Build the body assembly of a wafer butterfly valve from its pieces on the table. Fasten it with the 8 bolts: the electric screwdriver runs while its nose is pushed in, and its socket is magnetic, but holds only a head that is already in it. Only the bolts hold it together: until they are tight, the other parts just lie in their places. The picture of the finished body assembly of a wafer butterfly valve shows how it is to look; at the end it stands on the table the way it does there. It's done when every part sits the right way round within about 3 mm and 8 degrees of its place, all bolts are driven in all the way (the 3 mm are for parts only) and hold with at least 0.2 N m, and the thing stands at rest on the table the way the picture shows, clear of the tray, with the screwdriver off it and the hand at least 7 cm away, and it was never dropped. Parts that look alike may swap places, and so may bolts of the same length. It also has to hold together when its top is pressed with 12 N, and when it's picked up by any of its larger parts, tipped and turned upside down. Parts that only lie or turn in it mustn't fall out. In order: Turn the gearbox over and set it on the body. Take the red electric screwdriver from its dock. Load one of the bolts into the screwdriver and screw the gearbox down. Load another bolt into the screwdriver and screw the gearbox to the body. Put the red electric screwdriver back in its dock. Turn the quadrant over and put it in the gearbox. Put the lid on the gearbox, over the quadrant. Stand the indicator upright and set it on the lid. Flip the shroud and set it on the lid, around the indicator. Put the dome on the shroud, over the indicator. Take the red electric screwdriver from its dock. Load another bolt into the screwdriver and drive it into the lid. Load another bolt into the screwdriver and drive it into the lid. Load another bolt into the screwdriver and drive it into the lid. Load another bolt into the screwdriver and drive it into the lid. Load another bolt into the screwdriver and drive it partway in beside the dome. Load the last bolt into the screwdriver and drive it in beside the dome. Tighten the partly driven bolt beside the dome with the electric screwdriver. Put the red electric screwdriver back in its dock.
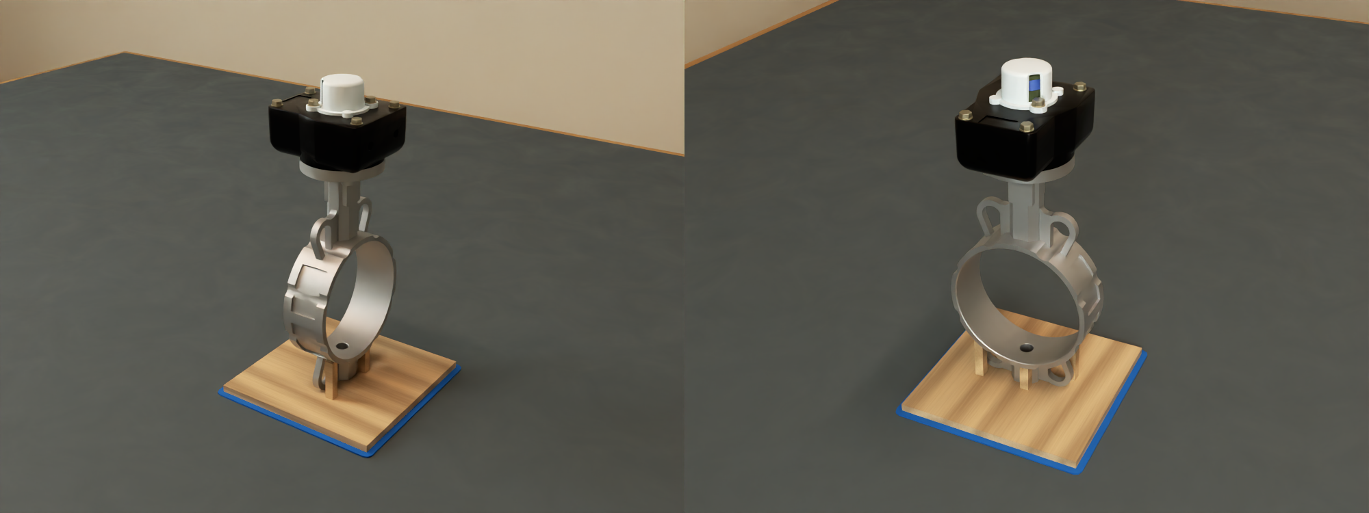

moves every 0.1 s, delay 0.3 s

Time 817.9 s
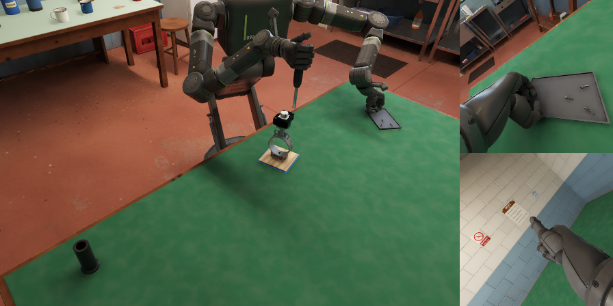C539 R570600496595492471470487405000t566595580i522541571m505537568r489536567l471547573e471656540 L661705571510598484417499444003t518466606i518439608m506456571r490459564l478460558e660630634

hold
hold
hold
L498499500
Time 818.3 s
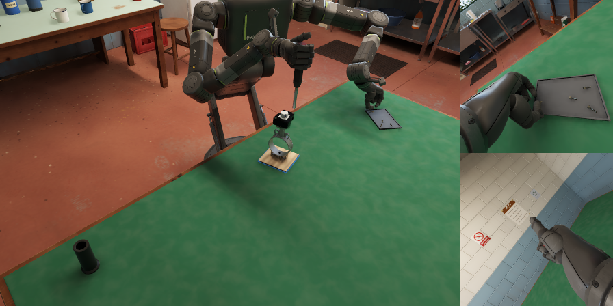C539 R570600496595492471470487405000t566595580i522541571m505537568r489536567l471547573e471656540 L659699573512598485417502444004t518467606i518439608m507456574r490459566l479461560e660629634

hold
hold
hold
hold
hold
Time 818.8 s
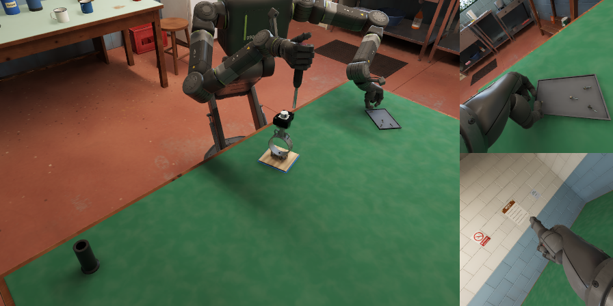C539 R570600496595492471470487405000t566595580i522541571m505537568r489536567l471547573e471656540 L659699573512598485417502444004t518466606i518439608m507456574r490459566l479461560e660629634

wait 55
L499498501501501500500
L498497501505505502500e500495497
L497496502511511504500
L495493503517519506500
L493491505523526509500
L493488505527530511500
L493487506529532513500
